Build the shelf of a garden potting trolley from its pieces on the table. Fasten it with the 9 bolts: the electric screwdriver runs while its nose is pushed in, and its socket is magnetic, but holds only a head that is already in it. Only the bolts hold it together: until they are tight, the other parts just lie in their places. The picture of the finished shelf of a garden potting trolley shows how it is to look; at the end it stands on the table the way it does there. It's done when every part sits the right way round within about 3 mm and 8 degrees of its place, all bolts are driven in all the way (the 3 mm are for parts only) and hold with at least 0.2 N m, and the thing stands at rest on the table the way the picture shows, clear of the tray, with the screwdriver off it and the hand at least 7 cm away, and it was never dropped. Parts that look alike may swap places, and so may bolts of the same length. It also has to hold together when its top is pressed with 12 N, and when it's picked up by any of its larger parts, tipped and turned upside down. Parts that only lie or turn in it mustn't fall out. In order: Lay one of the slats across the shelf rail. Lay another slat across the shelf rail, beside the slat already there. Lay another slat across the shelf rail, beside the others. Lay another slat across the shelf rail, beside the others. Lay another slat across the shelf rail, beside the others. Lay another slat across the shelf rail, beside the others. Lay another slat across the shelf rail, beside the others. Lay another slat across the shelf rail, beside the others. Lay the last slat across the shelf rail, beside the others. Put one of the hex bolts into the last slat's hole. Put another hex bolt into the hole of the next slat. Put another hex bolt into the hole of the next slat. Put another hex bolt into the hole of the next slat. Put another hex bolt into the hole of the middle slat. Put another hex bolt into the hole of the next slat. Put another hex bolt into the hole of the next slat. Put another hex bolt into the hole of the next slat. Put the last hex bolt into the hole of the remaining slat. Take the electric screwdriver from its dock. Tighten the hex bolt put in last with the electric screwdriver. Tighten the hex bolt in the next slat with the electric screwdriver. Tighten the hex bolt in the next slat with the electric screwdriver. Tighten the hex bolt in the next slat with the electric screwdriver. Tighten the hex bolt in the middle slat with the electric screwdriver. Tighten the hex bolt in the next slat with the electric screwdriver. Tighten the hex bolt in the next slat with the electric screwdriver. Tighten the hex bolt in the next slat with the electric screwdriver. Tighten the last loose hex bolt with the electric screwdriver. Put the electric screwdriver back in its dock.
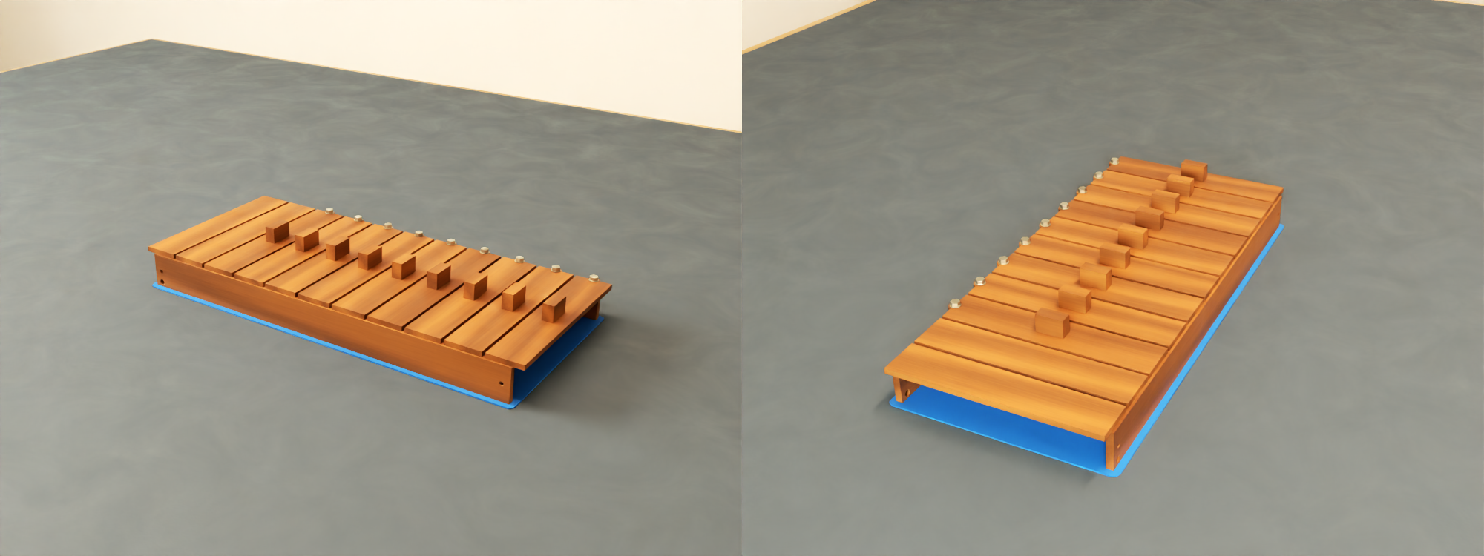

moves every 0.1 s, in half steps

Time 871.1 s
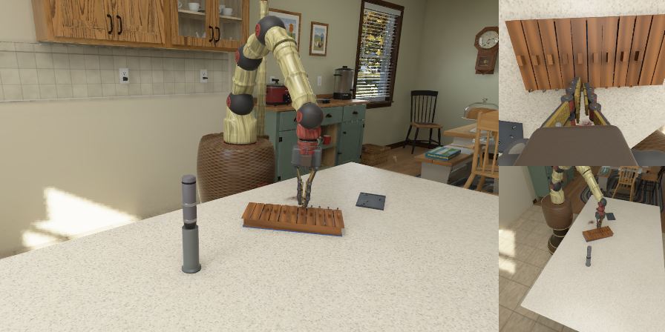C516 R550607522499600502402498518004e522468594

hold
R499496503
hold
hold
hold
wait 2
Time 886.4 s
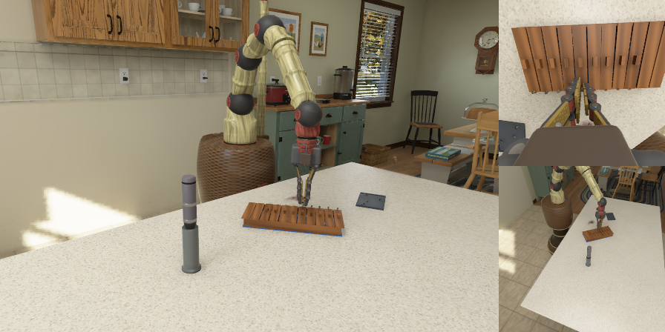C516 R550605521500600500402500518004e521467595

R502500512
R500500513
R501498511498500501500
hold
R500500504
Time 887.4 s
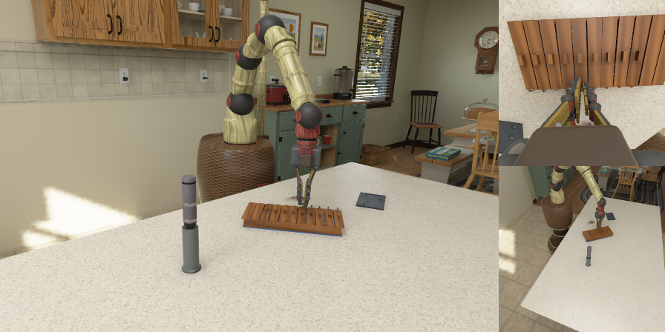C516 R550607523499600499402500518004e521467596

R501502502
hold
R499500503
R499498503
R499500503
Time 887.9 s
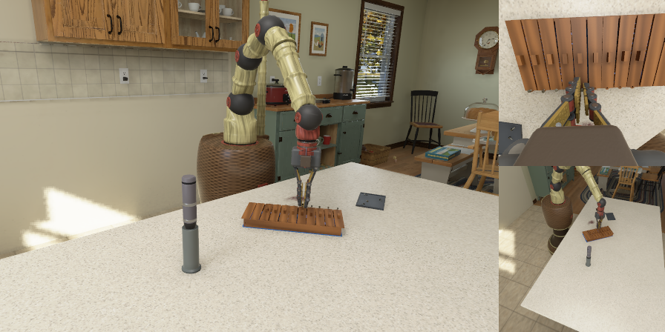C516 R550608523499600499402500518004e522468595

hold
R499500503
hold
R499500503
hold
R501502502
R499496503
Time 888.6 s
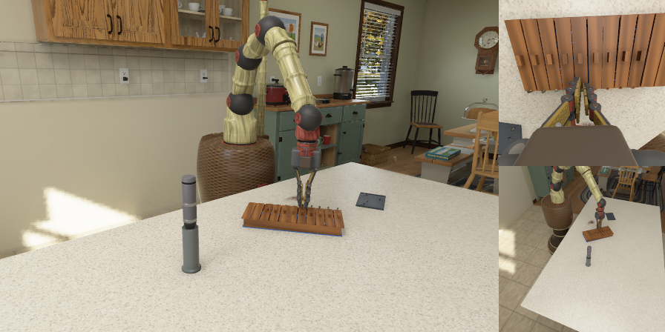C516 R550608523500600499402500518004e522468595

R499496503
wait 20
R501498502500500500505
hold
hold
hold
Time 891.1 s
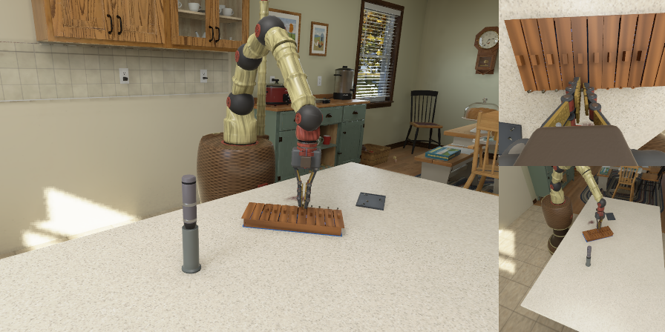C516 R550608523499600499402500518004e522468595

hold
hold
R498494501
R498484501
R502472504
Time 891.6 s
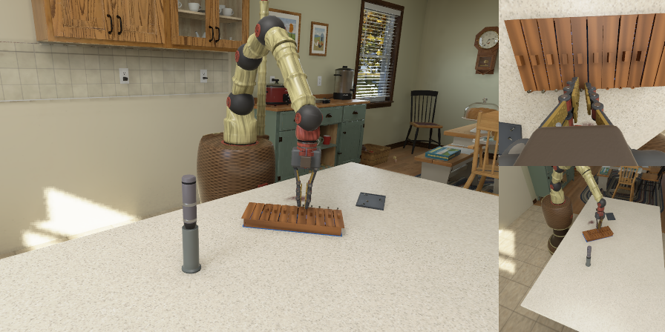C516 R550608523499600499402500518011e522468595

R523466513500496500500
R548468526500494500505
R574476540500492500500
R590484545500490500500
R596492548500488500500
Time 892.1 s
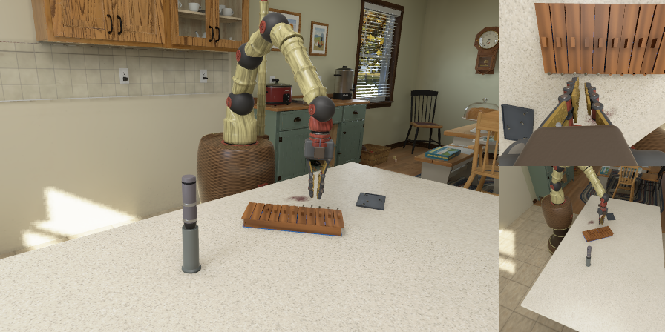C516 R564602529499600499401500512011e527464601

R595494546500488500505
R594496547502488499500
R593496545502488499497
R594498547501488497500
R594500547501490497500
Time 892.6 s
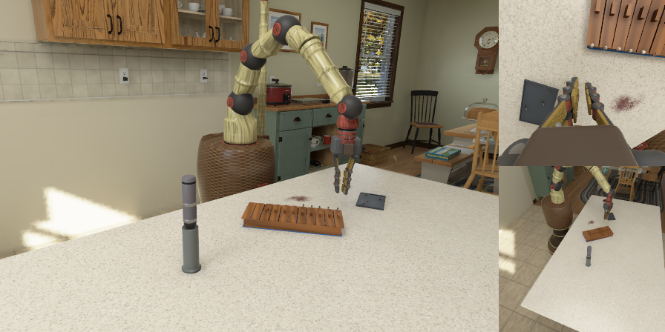C516 R588601541499600499400499502013e539466606

R594504547501490497500
R592508544499490498500
R583516539499492498500
R571522534501492497500
R551528527
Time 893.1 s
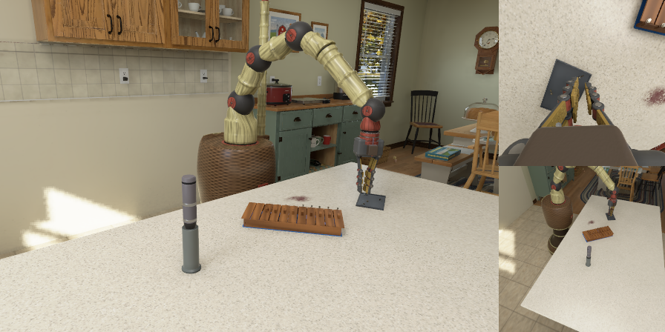C516 R609604550499600499400499495013e551471610

R536532519
R518526513
R507516505
R500508500
R498504501
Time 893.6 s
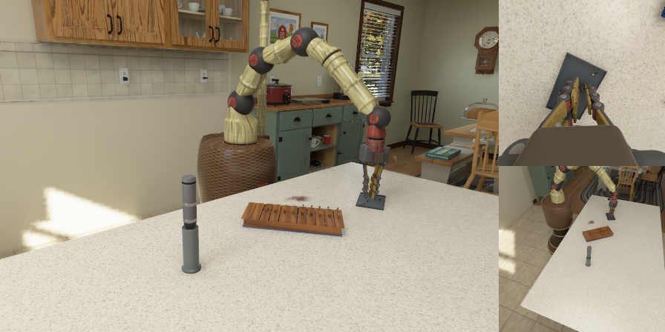C516 R616611554500600500400500493013e555476609

R498502501500500500500
R496500502
R496500502
R498500501
hold
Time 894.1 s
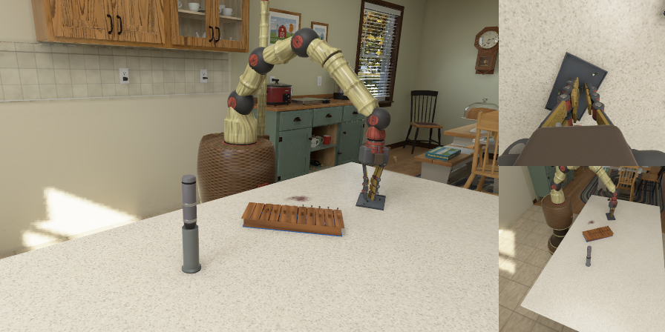C516 R616612554500600500400500493013e556476609

hold
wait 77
R496498500500502500500
R495502498500504500500
R495504498500506500500
R496506500499506498500
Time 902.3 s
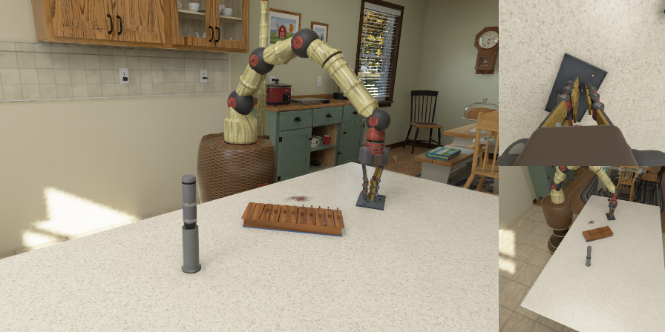C516 R616614554500600500400500495013e556477609

R496506502499506498500
R496506502500506500500
R499502498
R499502498
R497502499
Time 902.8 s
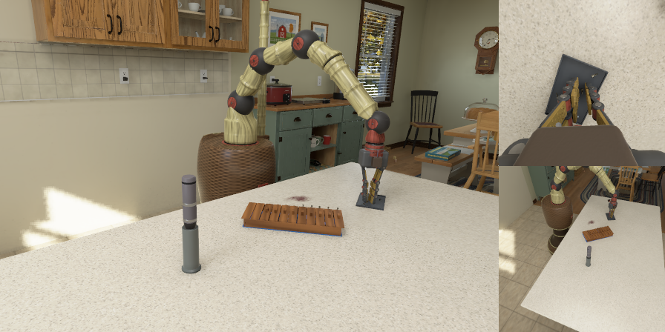C516 R616615554500600499400500499013e557478608

hold
hold
R498496501500500500494
hold
hold
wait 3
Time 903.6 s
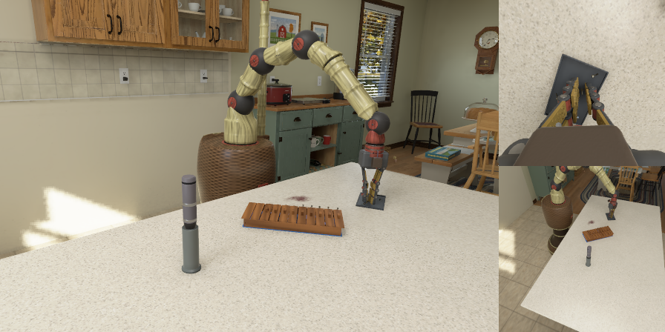C516 R616616554500600499400500499013e557478608

hold
hold
R498496501499500498497
hold
hold
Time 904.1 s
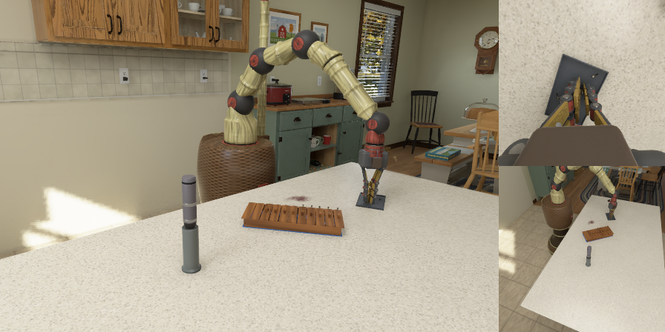C516 R616616554500600499400500499006e556478608

hold
hold
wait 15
R496494500
R497482499
R492468498
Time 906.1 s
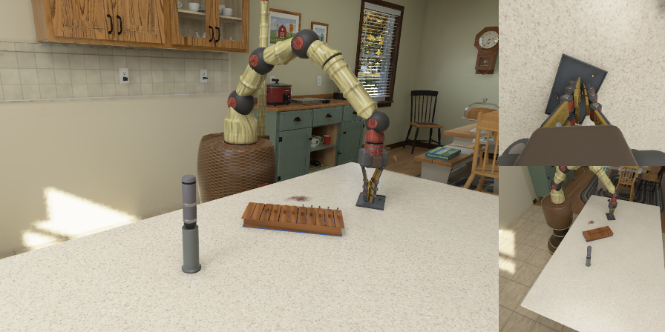C516 R616614554500600499400500499006e556477608

R478448494500498500500
R455438488
R426444476
R401462469502502499500
R391478466502504499500
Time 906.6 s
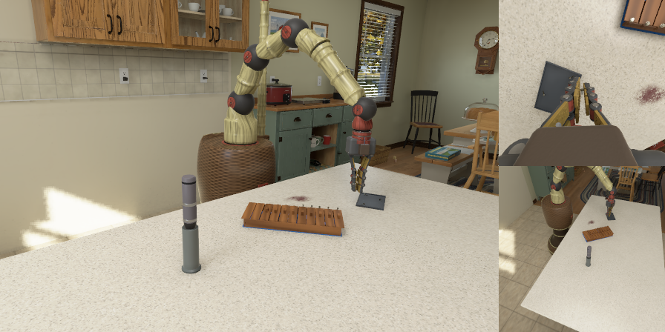C516 R600603549501600499400501499006e546468610

R388484465500506500500
R389492467501506502500
R391496466501506502500
R391498466501506502500
R389498467498506501500
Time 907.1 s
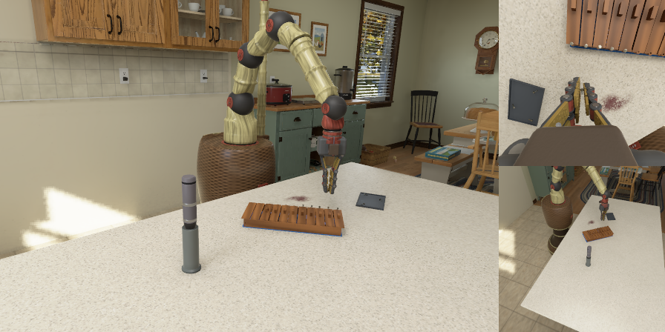C516 R572602540501600500400501504006e531462607

R387498468498508501500
R387498468498508501500
R389496467501508502500
R389498467501508502500
R388498465498508501500
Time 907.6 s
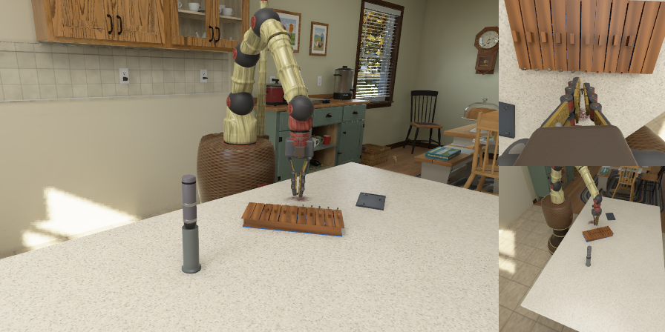C516 R544602531502600500401502511006e518460603

R391500466498508501500
R399502468498508501500
R411508473499508503500
R428514480499506503500
R447514486499504503500
